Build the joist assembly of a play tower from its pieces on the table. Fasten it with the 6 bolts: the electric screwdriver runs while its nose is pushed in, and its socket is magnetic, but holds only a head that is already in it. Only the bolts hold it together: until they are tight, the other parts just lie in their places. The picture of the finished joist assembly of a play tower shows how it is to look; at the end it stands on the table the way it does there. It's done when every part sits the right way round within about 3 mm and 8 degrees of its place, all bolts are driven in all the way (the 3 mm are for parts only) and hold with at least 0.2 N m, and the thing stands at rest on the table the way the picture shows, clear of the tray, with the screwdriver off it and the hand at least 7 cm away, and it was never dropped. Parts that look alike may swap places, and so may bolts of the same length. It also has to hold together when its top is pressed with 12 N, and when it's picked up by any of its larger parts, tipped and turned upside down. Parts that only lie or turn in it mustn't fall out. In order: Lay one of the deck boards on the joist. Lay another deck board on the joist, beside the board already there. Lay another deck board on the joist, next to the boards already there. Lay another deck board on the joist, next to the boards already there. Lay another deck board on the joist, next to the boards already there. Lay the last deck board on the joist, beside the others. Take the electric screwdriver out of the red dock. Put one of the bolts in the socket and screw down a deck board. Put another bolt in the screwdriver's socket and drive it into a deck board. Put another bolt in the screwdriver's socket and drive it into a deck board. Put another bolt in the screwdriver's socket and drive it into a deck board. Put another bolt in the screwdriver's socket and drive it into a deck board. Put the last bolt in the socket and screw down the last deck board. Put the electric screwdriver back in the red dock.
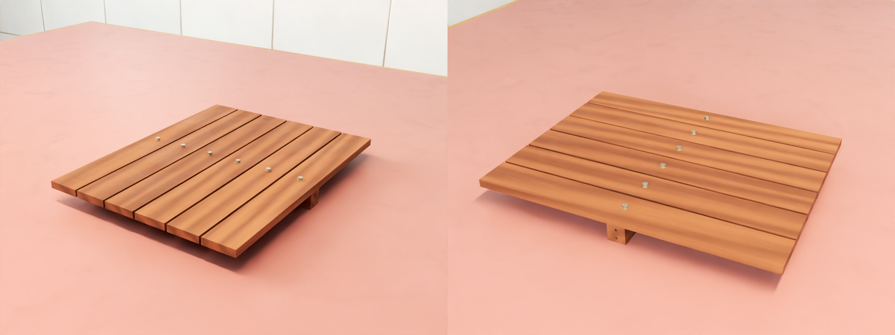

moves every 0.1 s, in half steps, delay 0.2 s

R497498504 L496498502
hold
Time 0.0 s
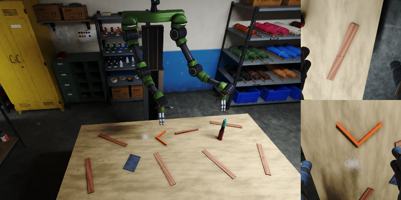C535 R522753544500600500508500400126t500425646i512574647m488574647e486670600 L666753587499600500492500600126t500575645i512426647m488426647e607679629

hold
L499496503
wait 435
L496498502
L489500501500508500500
L479506497500518500500
L460514490500534500500
L445522482499548498500
L431528480499558498500
L425530478500564500500
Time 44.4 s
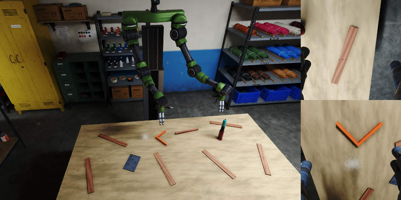C535 R522753544500600500508500400126t500425646i512574647m488574647e486670600 L662755585499600500504500600126t500575645i512426647m488426647e604681630

L424530481500564500500
L427528482500564500500
L430528483498564501500
L429530481498564501500
L429528481500564500500
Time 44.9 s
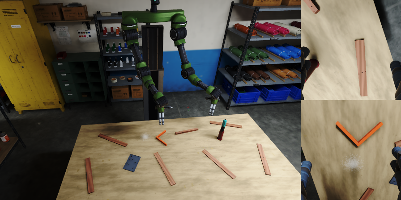C535 R522753544500600500508500400126t500425646i512574647m488574647e486670600 L647761581499600501549500587126t500575645i512426647m488426647e591688635

L431526480499562498500
L431526480499560498500
L431528482498560501500
L430530483498560501500
L430530483498562501500
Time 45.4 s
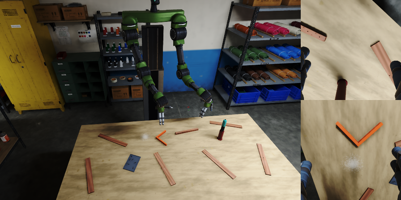C535 R522753544500600500508500400126t500425646i512574647m488574647e486670600 L632768576500600501583500555126t500575645i512426647m488426647e580693641

L429530481497564499500
L431526480498562501500
L429526481500562500500
L428526479498562501500
L427530482498564501500
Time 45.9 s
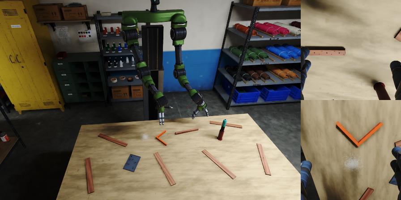C535 R522753544500600500508500400126t500425646i512574647m488574647e486670600 L618774572499600501599501512126t500575645i512426647m488426647e573696648

L429530481498562501500
L429530481498562501500
L429530481498562501500
L429528481498564501500
L431528482498562501500
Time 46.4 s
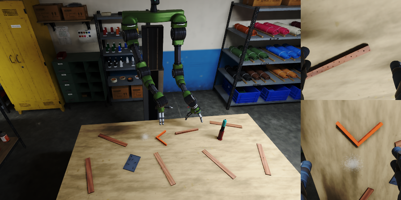C535 R522753544500600500508500400126t500425646i512574647m488574647e486670600 L602781567499600501594501465126t500575645i512426647m488426647e569697653

L431526480498562501500
L430526478498562501500
L430526478498562501500
L434526478498560501500
L445522482498550501500
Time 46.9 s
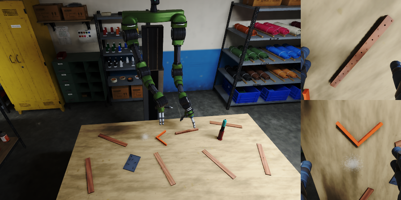C535 R522753544500600500508500400126t500425646i512574647m488574647e486670600 L586788562500600501564501423126t500575645i512426647m488426647e567697654

L456516488498538501500
L472510493498522501500
hold
hold
hold
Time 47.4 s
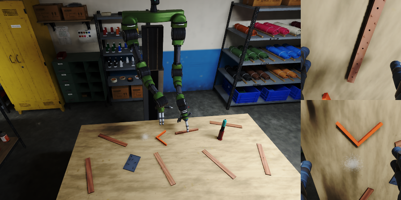C535 R522753543500600500508500400126t500425646i512574647m488574647e486670600 L578792559500600501541501409126t500575645i512426647m488426647e567697653

L499498503500500500500
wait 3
B500501499
B498509494
B496522486
B494536477
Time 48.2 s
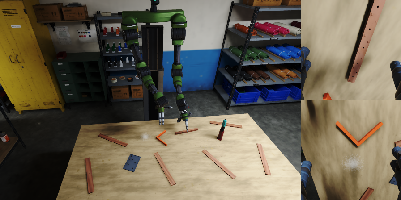C535 R521753544500600500508500400126t500425646i512574647m488574647e486670600 L578792559500600501541501409126t500575645i512426647m488426647e567697653

B493546470
B493552466
B493554465
B493550467
L495498498 B494540473
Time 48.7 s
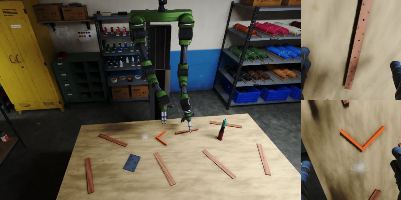C535 R529752548500600500498500400126t500425646i512574647m488574647e498670606 L587792558500600501532501405126t500575645i512426647m488426647e582697652

B496527481
B498513491
hold
hold
hold
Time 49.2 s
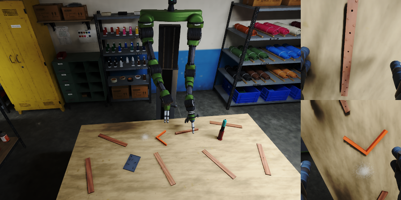C535 R535753550500600500491500400126t500425646i512574647m488574647e509670611 L593792556500600501525501403126t500575645i512426647m488426647e597697649

hold
hold
hold
hold
hold
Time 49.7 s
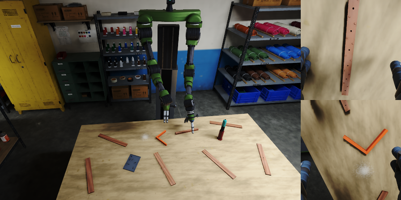C535 R534753550500600500491500400126t500425646i512574647m488574647e509670611 L592792556500600501525501403126t500575645i512426647m488426647e597697650

hold
hold
hold
hold
hold
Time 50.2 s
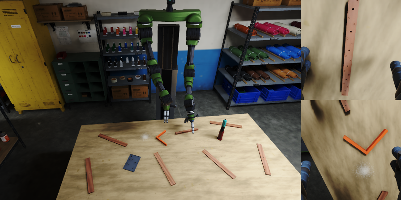C535 R534753550500600500491500400126t500425646i512574647m488574647e509670611 L592792556500600501525501403126t500575645i512426647m488426647e597697650

hold
hold
hold
hold
hold
hold
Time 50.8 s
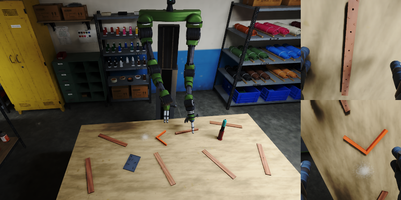C535 R534753550500600500491500400126t500425646i512574647m488574647e509670611 L592792556500600501525501403126t500575645i512426647m488426647e597697650

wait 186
Lt500498500i500502500m500502500
R491496495492502502500 L497496499t500496501i500503501m500503501
R482492486482506504500 L495492498t500491503i500507502m500507502
R466488474468510511500 L490488494497502499500t500482505i500514504m500514504
R452482465457512516500 L489484490497504499500t500479505i500517504m500517504
R433474470453512522500 L487482486497506499500t500477503i500518503m500518503
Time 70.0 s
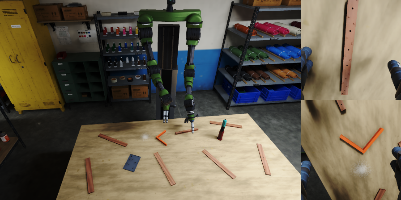C535 R533752548498600494489494401126t500425646i512574647m488574647e508672613 L592791555500600501525501403121t500569647i512431648m488431648e597697650

R419466479455512526500 L485478483496506500500t500483500i500513501m500513501
R408462493459512531500 L482476480496506500500t500488499i500509500m500509500
R405462501465514532500 L483474477496506500500t500492498i500507499m500507499
R401462512470514534500 L483474477t500493497i500507498m500507498
R400464519473514535500 L486476480497504499500t500493497i500508498m500508498
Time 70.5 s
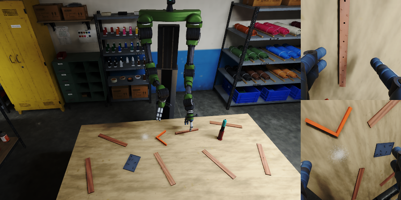C535 R517746542479591464485461409126t500425646i512574647m488574647e503684628 L589787551500600498521498402072t500541650i512452651m488452651e597697649

R401466525478514537500 L486476480497504499500t500489495i500512496m500512496
R404468530481514538500 L484474481496506500500t500485493i500516495m500516495
R403470533481516538500 L481472478496506500500t500486493i500516495m500516495
R400472532478516537500 L481472478496506500500t500491496i500510497m500510497
R402472527475516536500 L479472475496506500500t500497497i500505497m500505497
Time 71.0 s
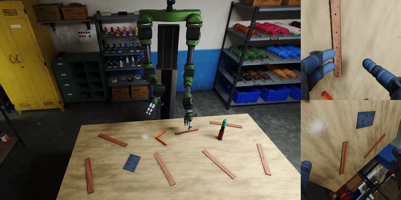C535 R493737547450572452490440420126t500425646i512574647m488574647e498692643 L585782546500600495517495402034t500523642i512472645m488472645e596696646

R404470517473514535500 L479470475497506499500t500499498
R409470508470512534500 L476468474496506497500t500500498i500501498m500501498
R410470503467512533500 L475466472495506498500t500500498i500500498m500500498
R407470500465512534500 L475466472496506500500t500510491i500493491m500493491
R407470500465512534500 L479470475496506500500t500511491i500489491m500489491
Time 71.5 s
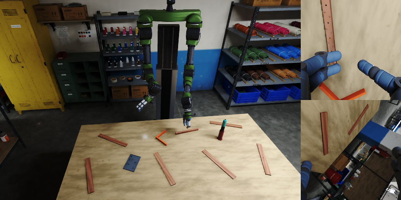C535 R473732550431549447499426433126t500425646i512574647m488574647e495695652 L581776540501600493513493401025t500519639i512477642m488477642e595696644

R422474500472510529500 L484474481497506499500t500511493i500490493m500490493
R445480500479506521500 L487480486i500496495m500496495
R470486501487504511500 L492486493
R487494502494502505500
hold
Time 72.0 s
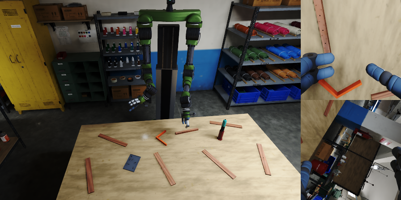C535 R456726549420522445511414450126t500425646i512574647m488574647e492697657 L577771535501600490509490401046t500531630i512468632m488468632e594695641

hold
hold
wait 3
B501497497
B504487488
B508472475
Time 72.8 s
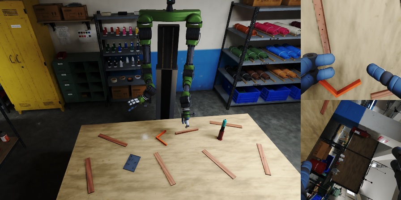C535 R455725549419520445512414451126t500425646i512574647m488574647e492697657 L577770535501600490509490401046t500532630i512469630m488469630e593695640

R489502501 L491498500 B512458464
B515448455
B516443450
B516442449
B515447453
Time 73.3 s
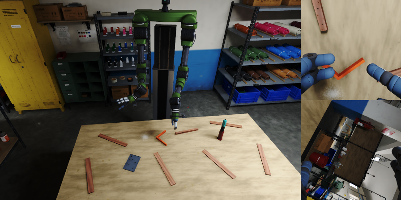C535 R426725556414520453507414450126t500425646i512574647m488574647e472697660 L545770530500600490499490400046t500532630i512469630m488469630e571695632

B512455460
B509468470
B505482483
B504492492
B507488489
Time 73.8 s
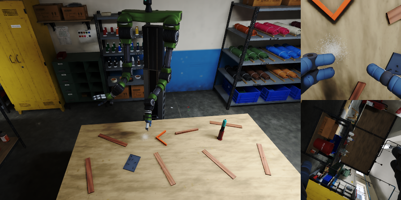C535 R376725574408521467498414450126t500425646i512574647m488574647e441697669 L490770529499600490483490402046t500532630i512469630m488469630e534695626

B515477477
B523464464
B528454456
B530448451
B530448451
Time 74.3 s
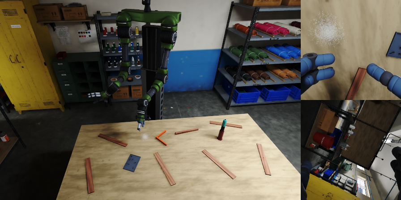C535 R358724581405520475495414450126t500425646i512574647m488574647e423697671 L467770527497600491475490404046t500532630i512469630m488469630e511695619

B528453454
B524461461
B517472471
B509485484
hold
